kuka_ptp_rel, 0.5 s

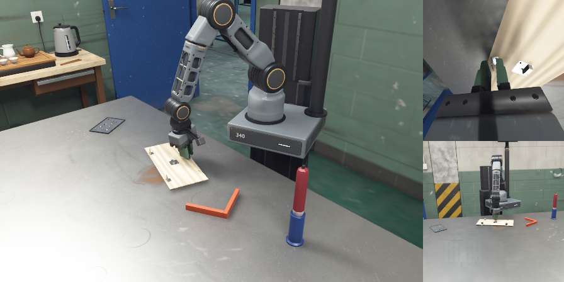R joints 36 34 125 -9 29 70, 319 -205 795, -16 2 -99, 98 -14 -17, 14. Torso joints 480. Base. Camera 1324 462 1477, -77 -43 -47, -48 88 -2

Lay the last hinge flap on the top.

PTP_REL {A1 0.04, A2 -0.16, A3 0.39, A4 -0.01, A5 -0.70, A6 -0.02}
GRIP(0.0)
